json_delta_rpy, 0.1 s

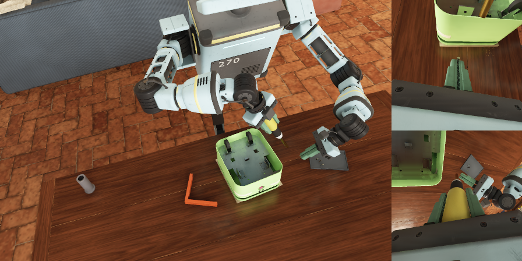R 499 -20 1069, 8 44 -90, -51 79 34, 36. L 536 112 876, -12 -69 -71, -99 15 3, 2. Base. Camera 1095 -323 1862, -64 5 -77, 23 97 -13

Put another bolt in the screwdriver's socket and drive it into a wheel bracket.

{"right": {"position": {"x": 7.3, "y": 3.6, "z": -6.3}, "rotation": {"roll": 0.6, "pitch": -0.1, "yaw": 0.3}, "grip": 0.23}, "left": {"position": {"x": 2.2, "y": -6.1, "z": 2.6}, "rotation": {"roll": -1.2, "pitch": -0.1, "yaw": -0.1}, "grip": 0.00}}
